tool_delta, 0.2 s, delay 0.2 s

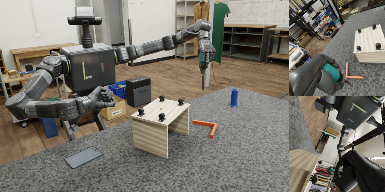R -135 360 900, 96 20 21, -18 -19 97, 0, tips 17 39 107, 19 51 108, 6 45 63, -10 43 56, -22 42 51. L 293 282 1158, -6 100 -2, -7 2 100, 28, tips 14 -21 124, 24 -62 125, 6 -66 125, -10 -43 56, -22 -42 51. Base. Camera 600, -2 35 94, 100 4 0

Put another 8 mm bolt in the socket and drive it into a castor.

R498500500500500500500t502515490i504486490m500500500r500500500l500500500 L416548507501502475485t501474492i499507498m499516492r500500500l501500500 B500500500
